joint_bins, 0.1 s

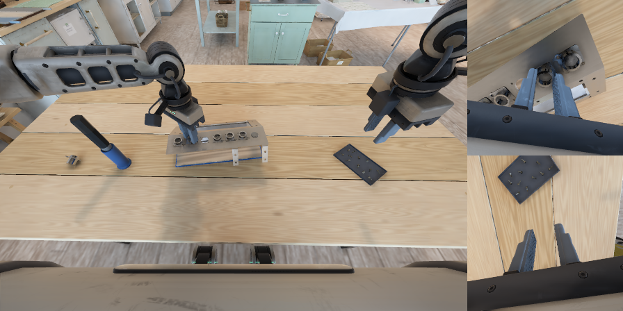R joints 92 71 -84 121 -95 104 -49, 370 -334 213, 3 -21 -98, -99 -13 0, 28. L joints 89 37 -97 103 -92 82 -152, 434 130 128, -1 -1 -100, 61 79 -1, 23. Torso joints 385. Base. Head 0 55. Camera 112 0 487, 57 0 -82, 0 -100 0

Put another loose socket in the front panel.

128 128 128 128 128 128 128 65 127 128 128 128 127 127 128 0 128 128 128 128 128 128
